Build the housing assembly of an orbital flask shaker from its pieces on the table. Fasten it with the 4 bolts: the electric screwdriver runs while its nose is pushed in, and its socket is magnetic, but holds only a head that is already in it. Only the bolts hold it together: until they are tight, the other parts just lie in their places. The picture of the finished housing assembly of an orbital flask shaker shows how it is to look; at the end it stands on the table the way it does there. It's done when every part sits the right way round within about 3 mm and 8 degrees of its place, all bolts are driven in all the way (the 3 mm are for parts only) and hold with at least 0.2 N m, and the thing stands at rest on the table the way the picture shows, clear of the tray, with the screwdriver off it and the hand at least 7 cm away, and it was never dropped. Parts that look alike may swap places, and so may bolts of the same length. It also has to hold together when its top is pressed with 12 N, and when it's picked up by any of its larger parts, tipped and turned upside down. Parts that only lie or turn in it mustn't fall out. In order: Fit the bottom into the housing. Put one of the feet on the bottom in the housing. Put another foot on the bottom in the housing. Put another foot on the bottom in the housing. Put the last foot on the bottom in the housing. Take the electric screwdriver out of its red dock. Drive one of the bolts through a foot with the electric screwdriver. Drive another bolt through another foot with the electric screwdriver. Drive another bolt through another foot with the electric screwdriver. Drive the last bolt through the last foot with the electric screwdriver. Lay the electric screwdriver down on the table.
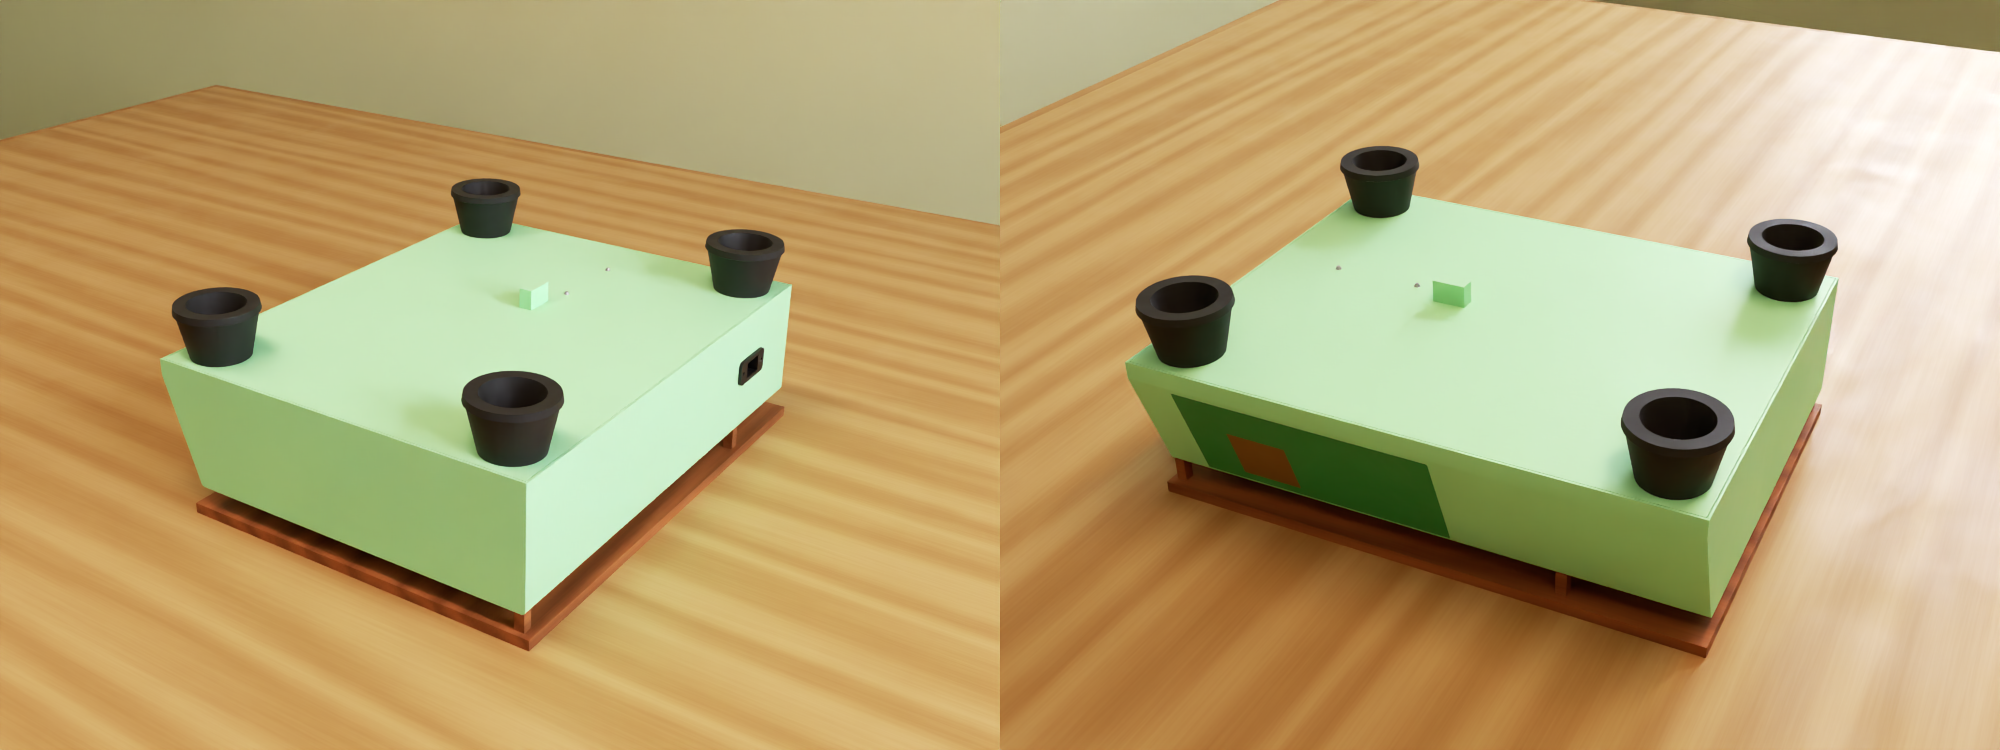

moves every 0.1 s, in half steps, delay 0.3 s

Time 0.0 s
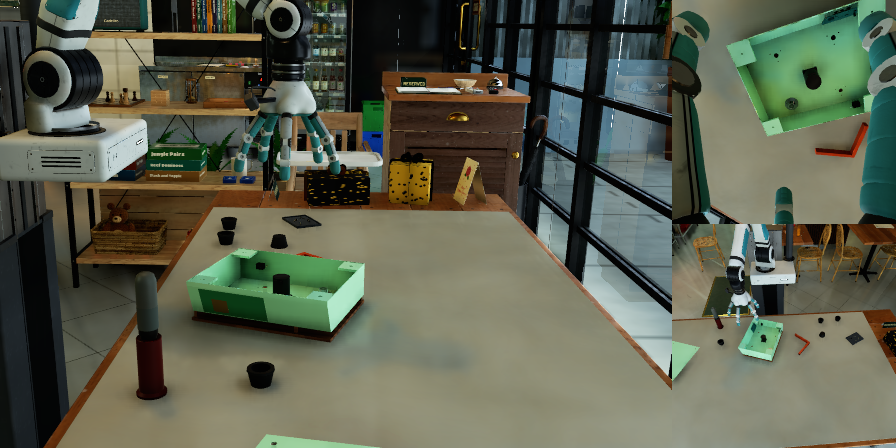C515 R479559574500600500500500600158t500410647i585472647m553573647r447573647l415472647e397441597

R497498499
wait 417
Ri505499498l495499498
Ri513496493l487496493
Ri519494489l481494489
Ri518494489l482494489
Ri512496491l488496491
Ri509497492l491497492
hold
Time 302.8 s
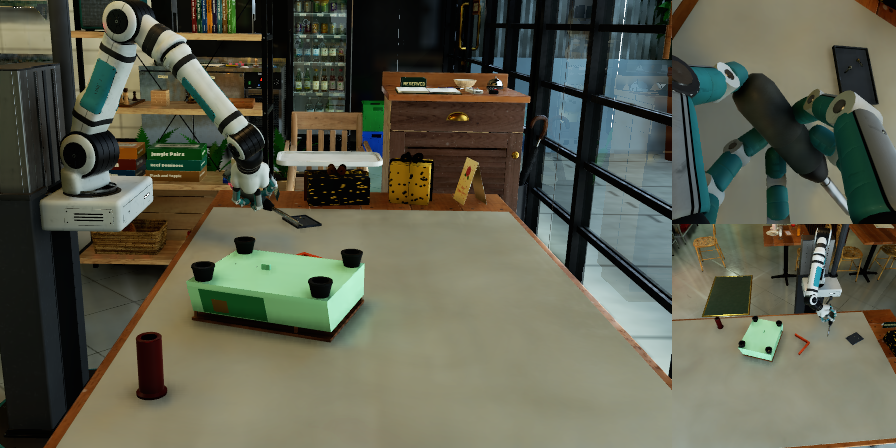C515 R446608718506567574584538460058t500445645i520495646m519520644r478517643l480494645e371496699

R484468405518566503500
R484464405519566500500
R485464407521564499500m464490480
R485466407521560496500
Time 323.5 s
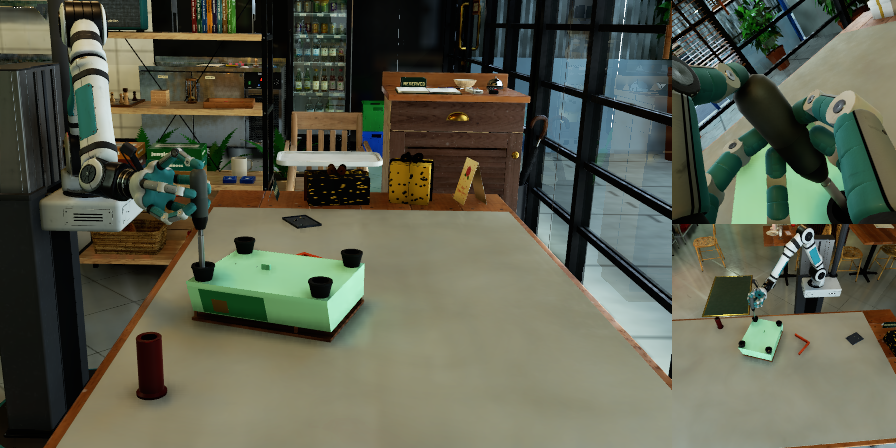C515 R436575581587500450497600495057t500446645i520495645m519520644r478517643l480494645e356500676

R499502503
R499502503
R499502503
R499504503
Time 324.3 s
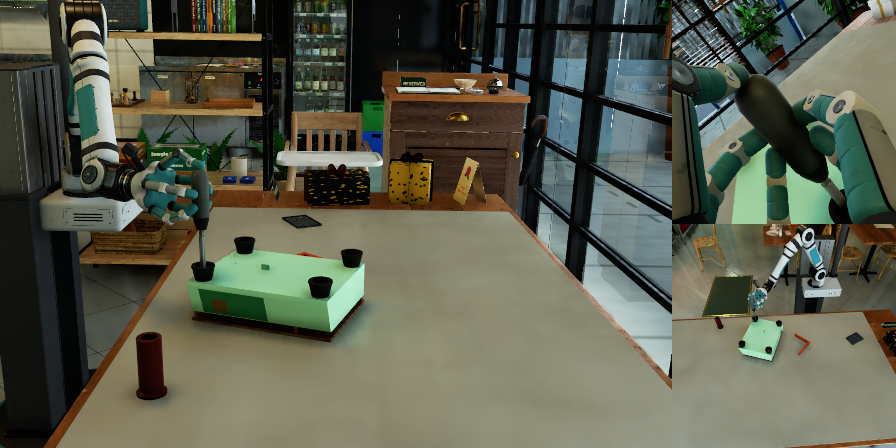C515 R436577582587500450497600495057t500446645i520495645m519520644r478517643l480494645e357500676

R498500501
R498502501
R498502501
R498502501
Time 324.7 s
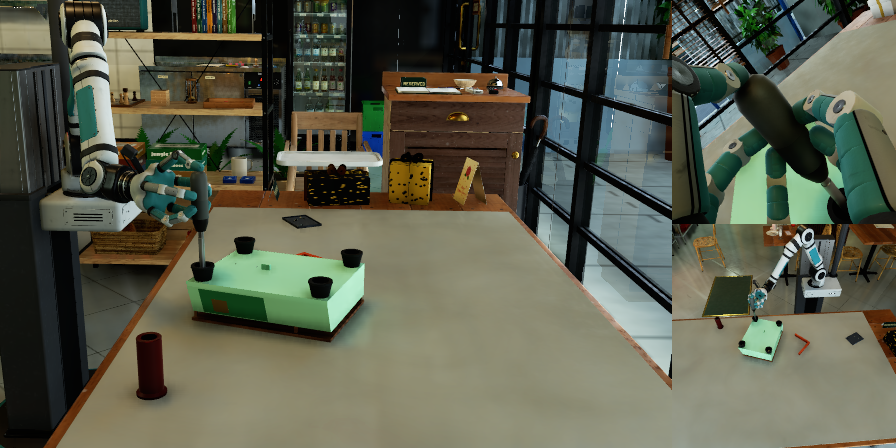C515 R436577582587500450497600495057t500446645i520495645m519520644r478517643l480494645e357500675

R498502501
R499504503
R498498501
hold
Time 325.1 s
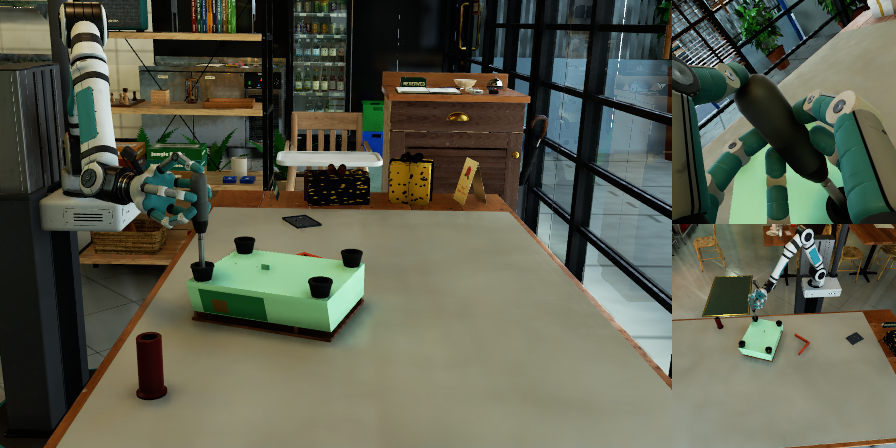C515 R436578582587500450497600495057t500446645i520495645m519520644r478517643l480494645e357501674

R501498502
hold
hold
hold
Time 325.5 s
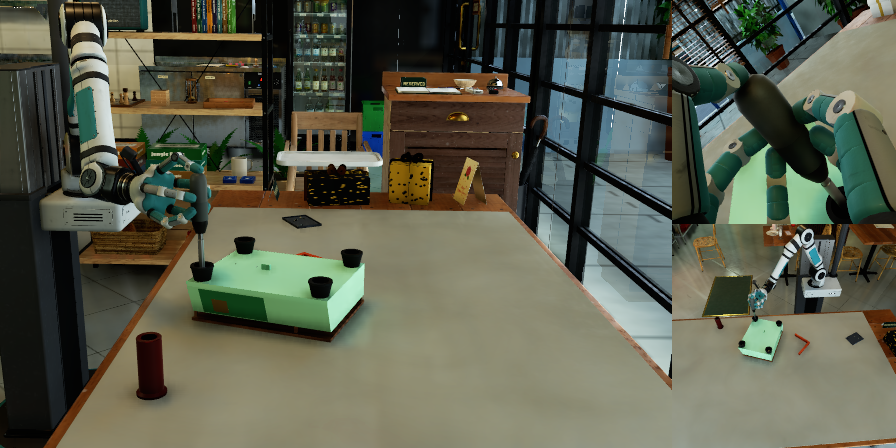C515 R436578582587500450497600495057t500446645i520495645m519520644r478517643l480494645e357501675

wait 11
R503498501
R506498498
R503498501
R496498505
R491498508
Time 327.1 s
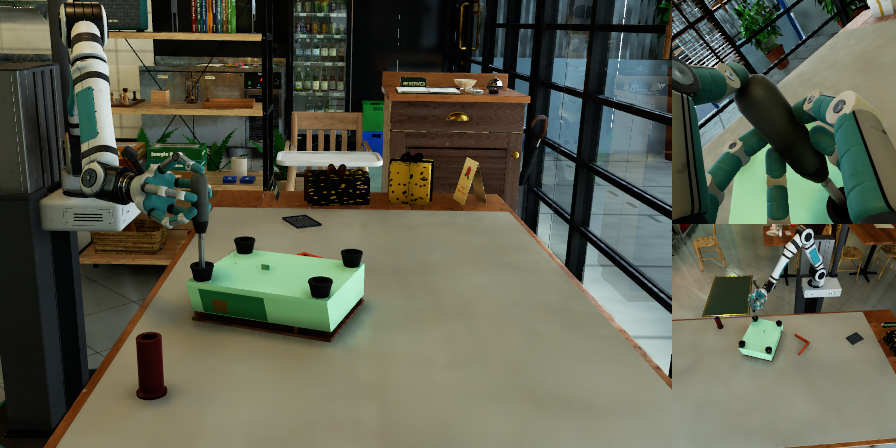C515 R436578581587500450496600495057t500446645i520495645m519520644r478517643l480494645e357501674

R491498508
R498498504
R503498498
R506498494
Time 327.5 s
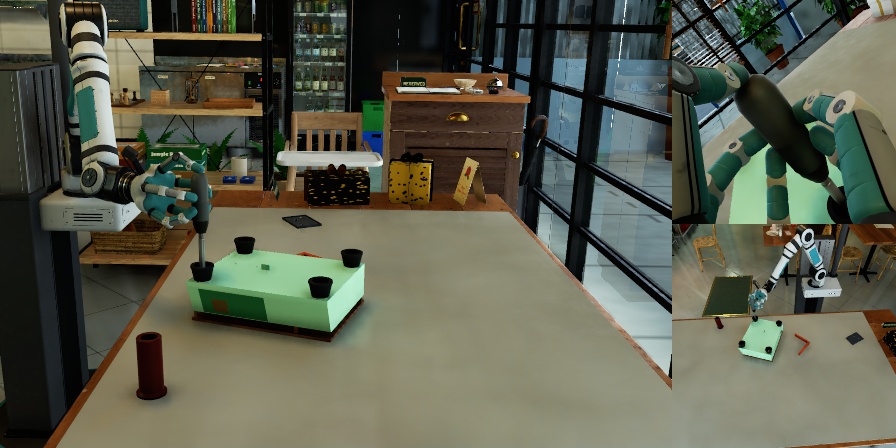C515 R436578582587500450496600495057t500446645i520495645m519520644r478517643l480494645e357500675

R506496494
hold
R497498502
R490498506
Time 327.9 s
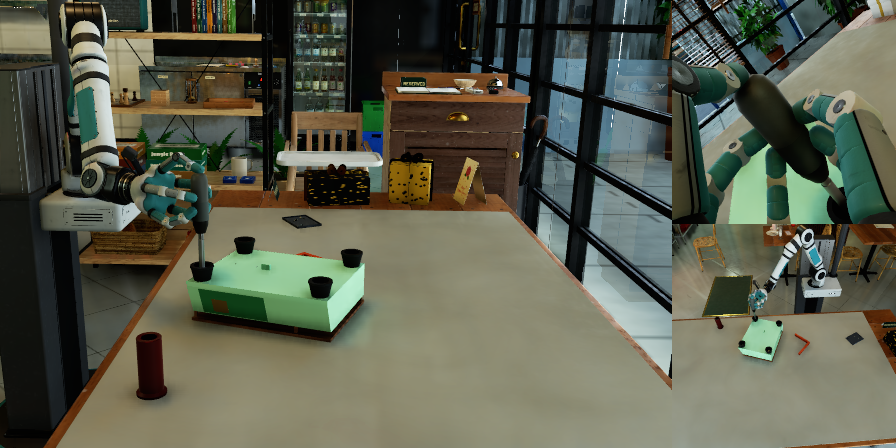C515 R437578581587501450496600495057t500446645i520495645m519520644r478517643l480494645e357501674

R488498508
R492498505
hold
hold
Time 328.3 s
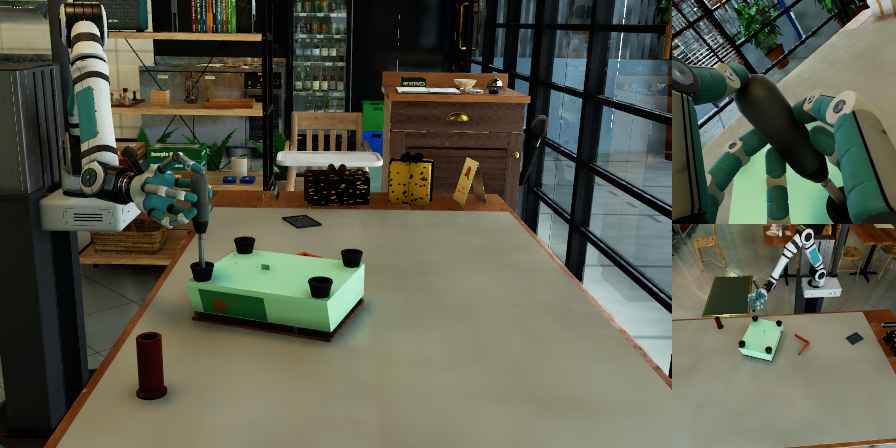C515 R435578582587500450496600495057t500446645i520495645m519520644r478517643l480494645e357500675

hold
hold
hold
hold
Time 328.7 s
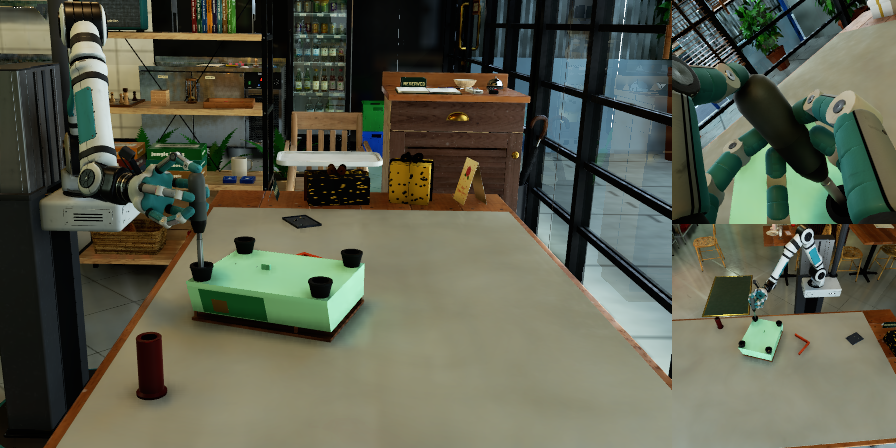C515 R435578582587500450497600494057t500446645i520495645m519520644r478517643l480494645e357500675

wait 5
Ri456496465
hold
hold
hold
hold
R503500501
R506504498
R504506500
R501506502
R501506502
hold
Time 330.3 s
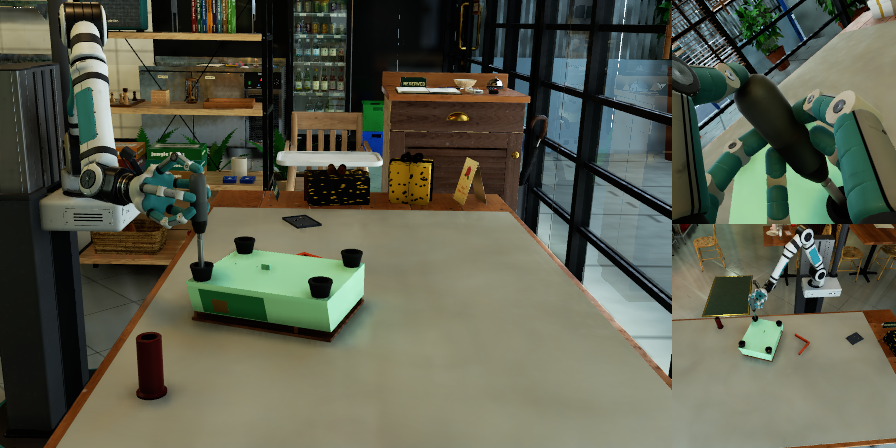C515 R436578582587500450497600494057t500446645i520495645m519520644r478517643l480494645e357501674

hold
R498506501
hold
hold
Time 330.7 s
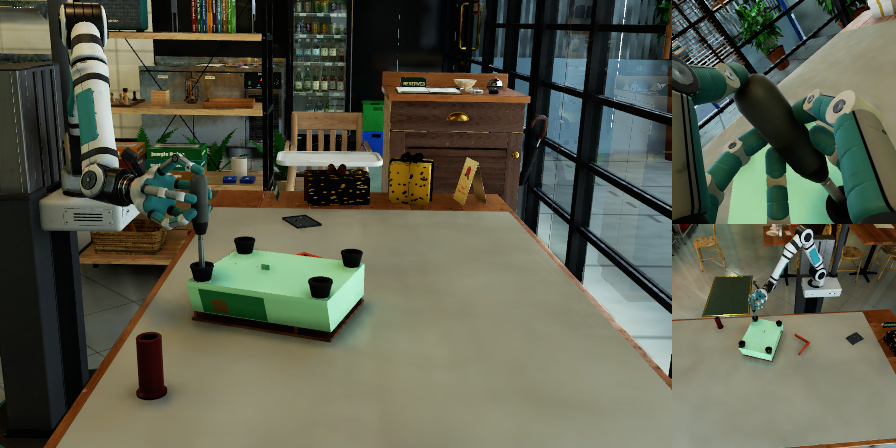C515 R436579582587500450497600494057t500445645i520495645m519520644r478517643l480494645e357501674

R501506502
hold
hold
hold
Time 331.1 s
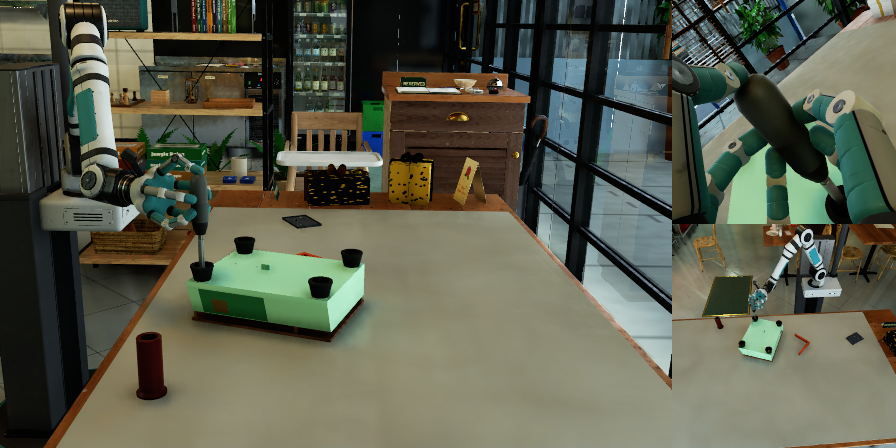C515 R436579582587500450497600494057t500445645i520495645m519520644r478517643l480494645e357501674

R500506500
hold
hold
hold
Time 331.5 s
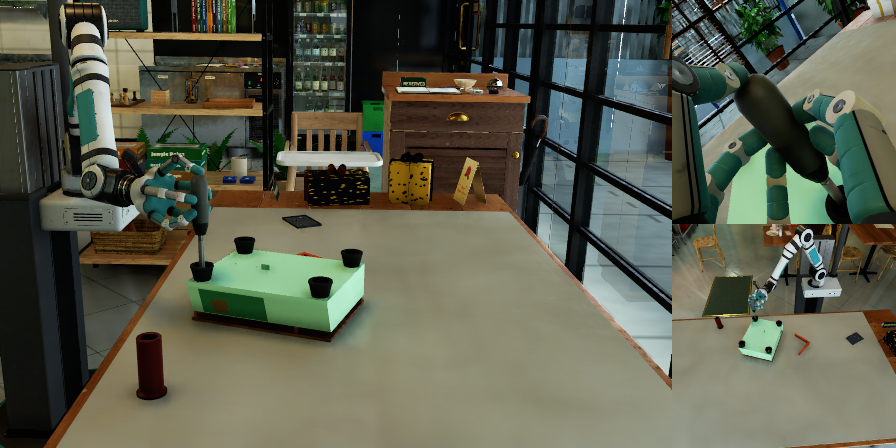C515 R436579582587500450497600494057t500445645i520495645m519520644r478517643l480494645e357501674

R498506501
hold
R501508502
hold
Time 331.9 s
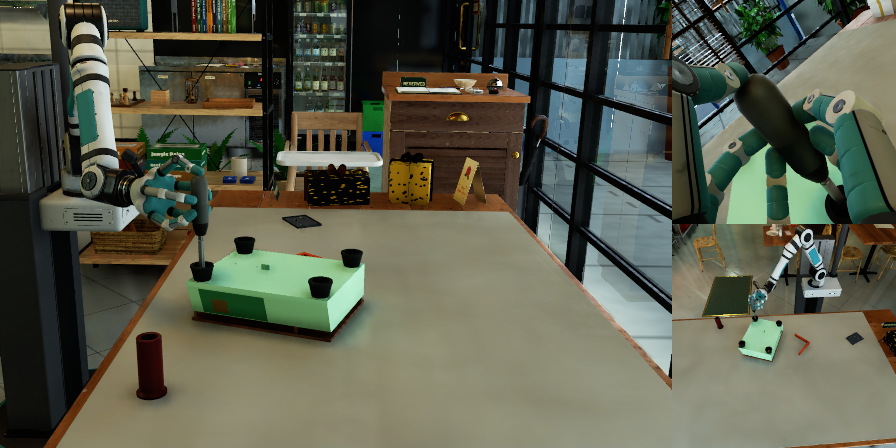C515 R436579582587500450497600494057t500445645i520495645m519520644r478517643l480494645e357501674

hold
hold
hold
hold
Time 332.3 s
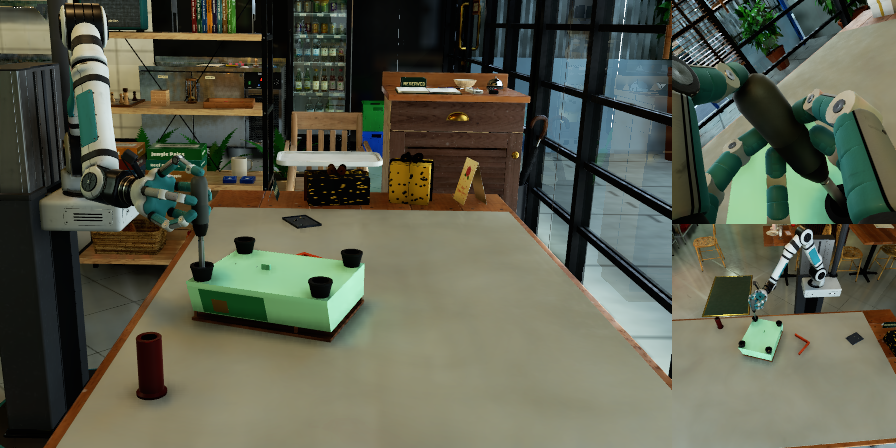C515 R436579582587500450497600494057t500445645i520495646m519520644r478517643l480494645e358501673

R498506501
R498508501
hold
R500506500
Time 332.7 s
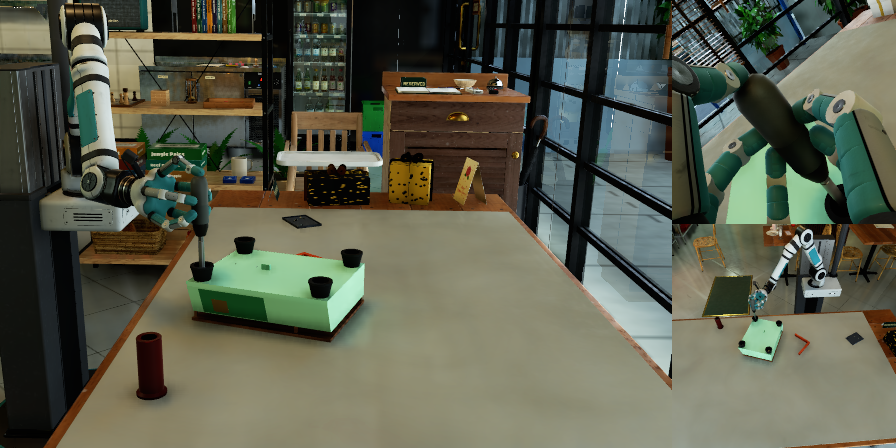C515 R436579582587500450497600494057t500445645i520495645m519520644r478517643l480494645e358501673

hold
hold
R501508502
hold
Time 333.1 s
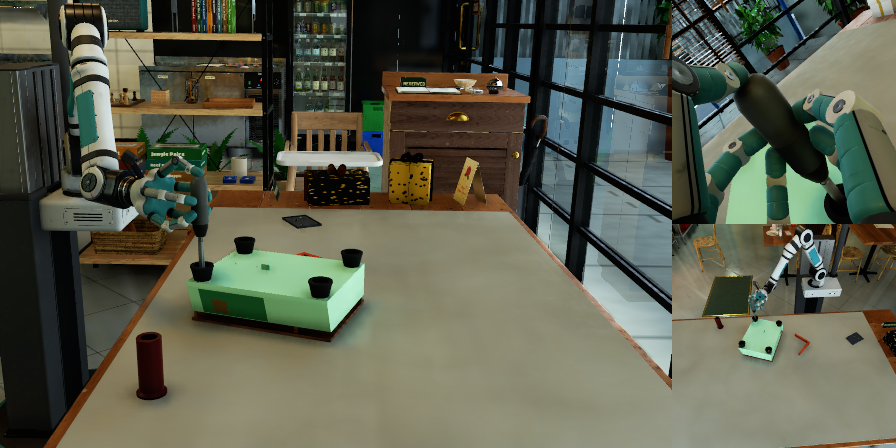C515 R436580582587500450497600494057t500445645i520495645m519520644r478517643l480494645e358501673

hold
hold
hold
hold
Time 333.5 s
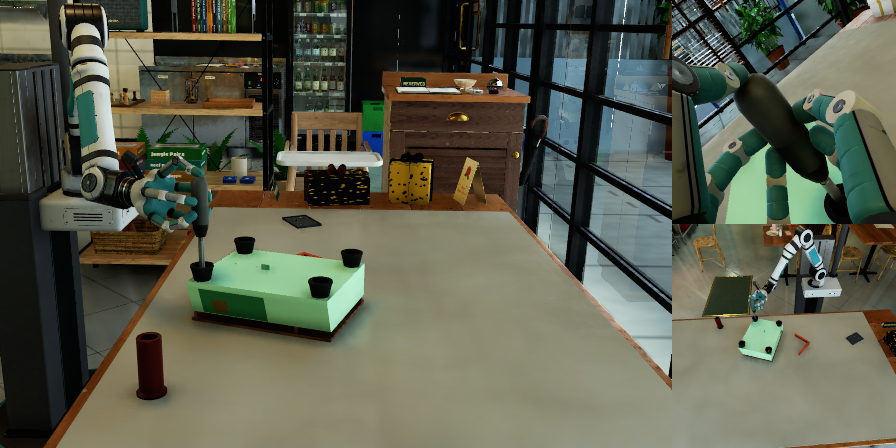C515 R436580582587500450497600494057t500445645i520495646m519520644r478517643l480494645e358501673

hold
hold
hold
R498506501
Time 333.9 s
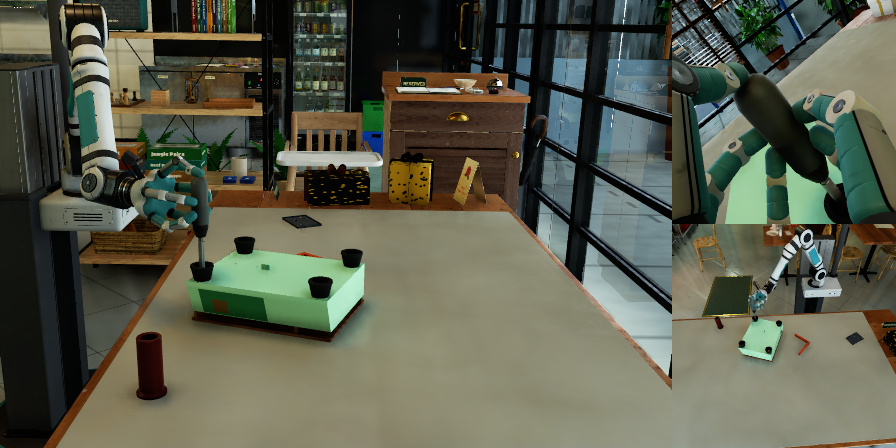C515 R436580582587500450497600494057t500445645i520495646m519520644r478517643l480494645e358501673

R498508501
hold
R500506500l544491465
hold
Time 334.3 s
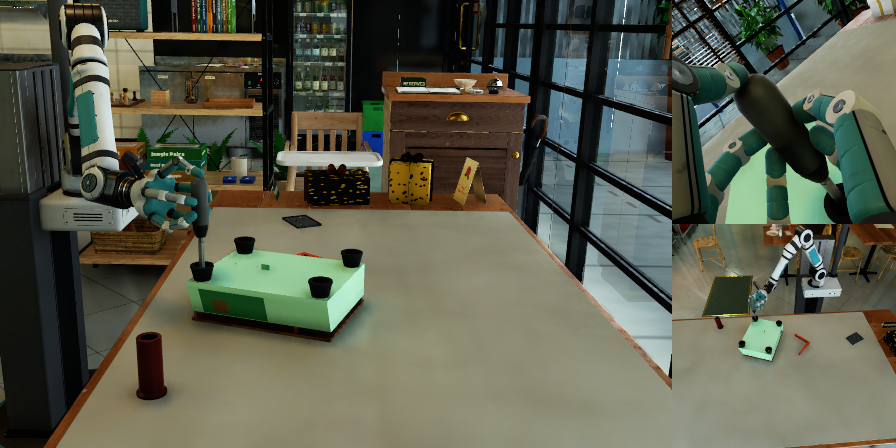C515 R436580582587500450497600494057t500445645i520495645m519520644r478517643l480494645e358501673

Ri455497464r537495483
Ri455497463m462489479l543491467
R499508503m463490479l543491466
hold
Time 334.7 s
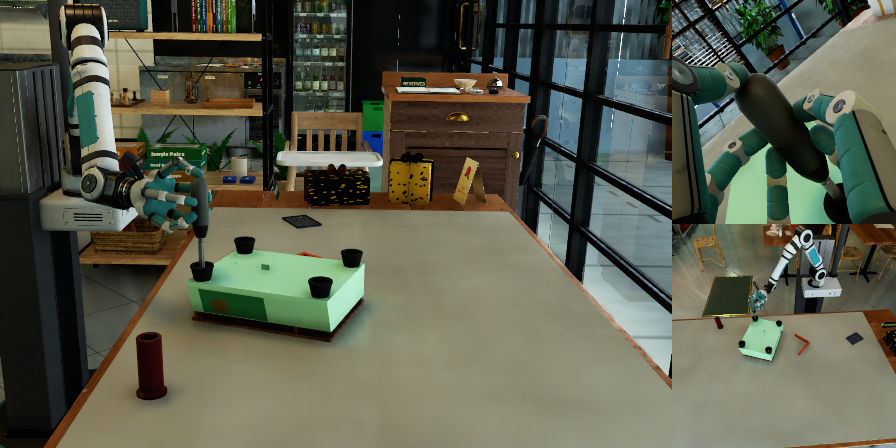C515 R436580582587500451497600494057t500445645i521495646m520520644r479516642l480494645e358502673

hold
hold
hold
R500508500
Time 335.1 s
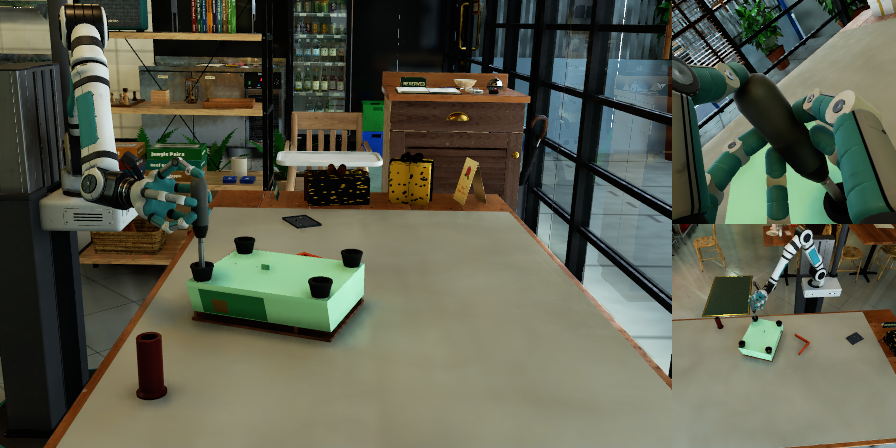C515 R436580582587500450497600494057t500445645i520495646m519520644r479516643l480494645e358502673

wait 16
R498500501
R500492500
R501480502
R499464503
R498446504m463489479
R495448503
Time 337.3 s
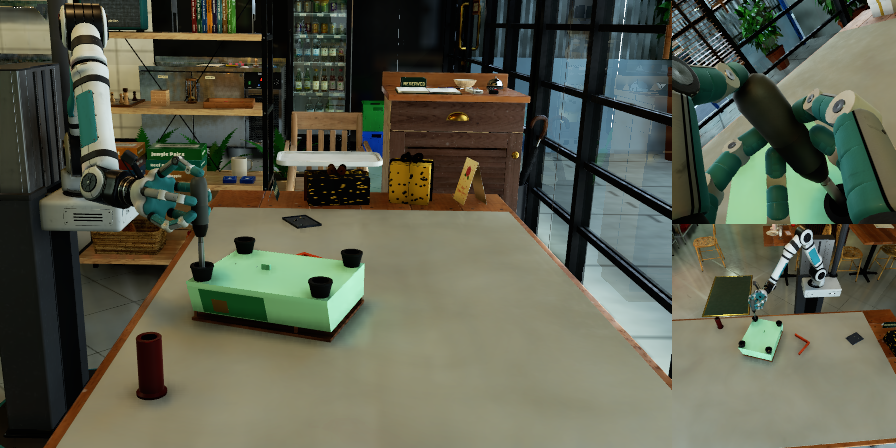C515 R436579582587500450497600495057t500446645i520495646m519520644r479517643l480494645e357501674

R496464500
hold
hold
hold
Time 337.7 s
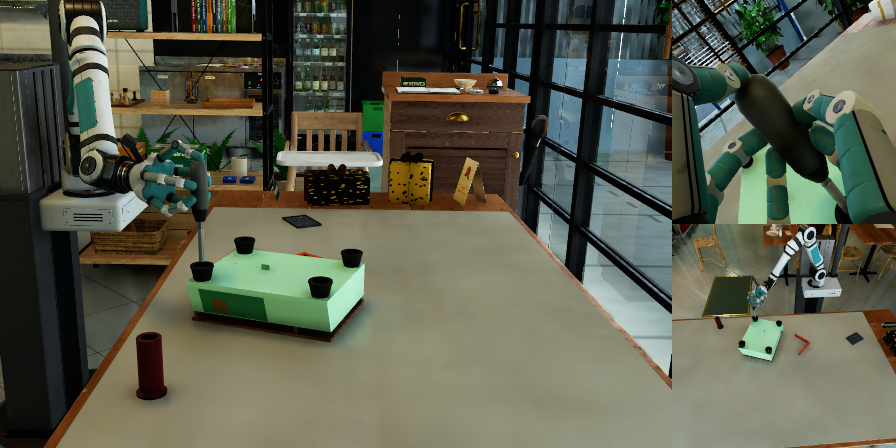C515 R436570582587500450497600495057t500446645i520495646m519520644r478517643l480494645e355498681

hold
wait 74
R501496516498496501500
R501496542498490504500
R500498567498484508500
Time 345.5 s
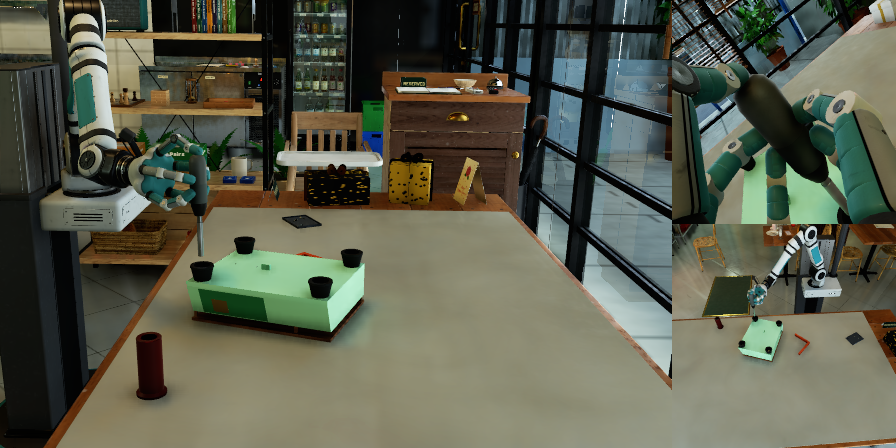C515 R436569582587500450497600495057t500446645i520495646m519520644r478517643l480494645e355498681

R499502587499480513500
R501508597499476513500
R503516600497474514500
R505518601497472514500
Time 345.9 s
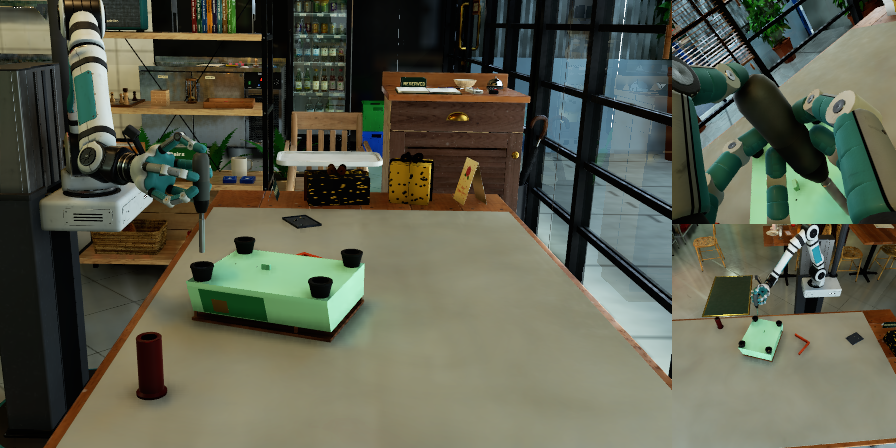C515 R436570595591505460491599493057t500446645i520495646m519520644r478517643l480494645e352495688

R505516604497472514500
R503516605497470514500
R502516603497470514500
R503516600497468514500
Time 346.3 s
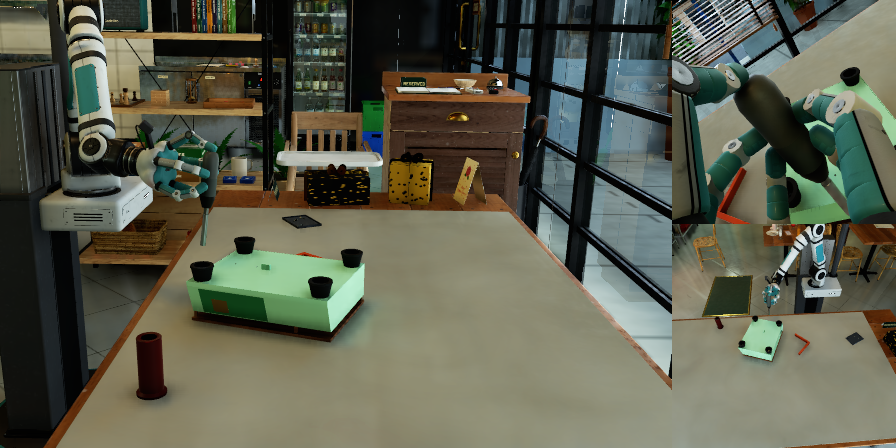C515 R436574618596514478483598488057t500446645i520495646m519520644r478517643l480494645e348492698

R504516599497466514500
R507518600495466515500
R507516600494466513500
R510516601494462513500
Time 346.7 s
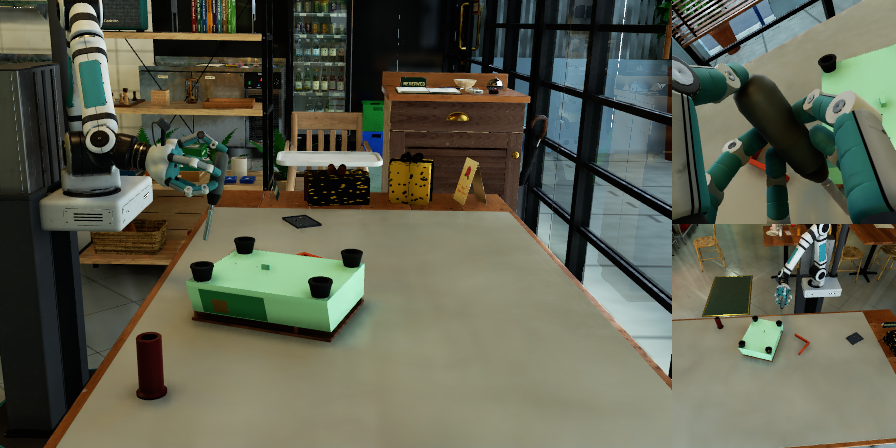C515 R437578638597523497477595481057t500446645i520495646m519520644r478517643l480494645e345491706

R512518600493460514500
R512520597493458514500
R512520597493456514500
R509520596491454513500
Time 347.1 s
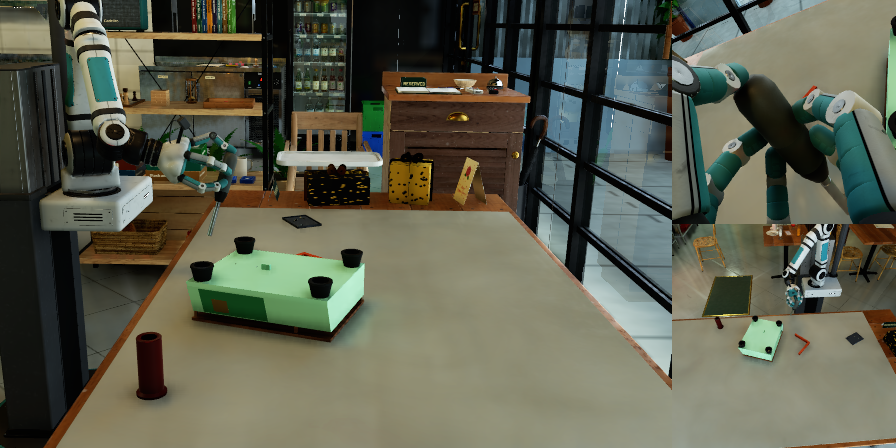C515 R438582661592533521474592470057t500446645i520495646m519520644r478517643l480494645e343491711

R508522597491452513500
R508522597490450514500
R512522600489446512500
R510520601489444512500
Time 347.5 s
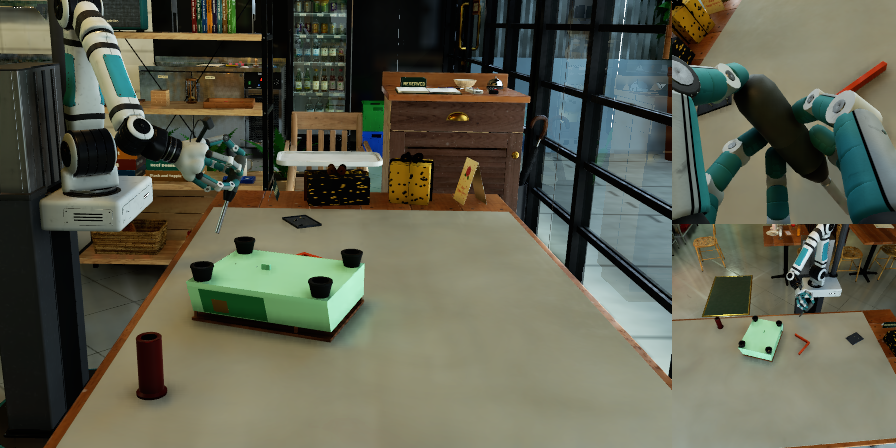C515 R440587683577544546477586455057t500446645i520495646m519520644r478517643l480494645e343491711

R507518603486444511500
R504518602485442510500
R505516604484440508500
R507518603483438506500
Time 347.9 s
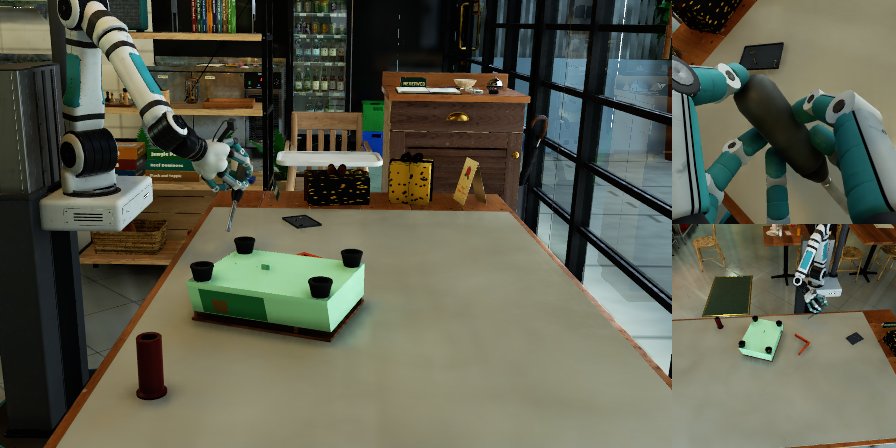C515 R441593709544558569493579439057t500446645i520495646m519520644r478517643l480494645e348491708

R508520602483438506500
R510520601482440505500
R511520602481440500500
R509518603480440499500
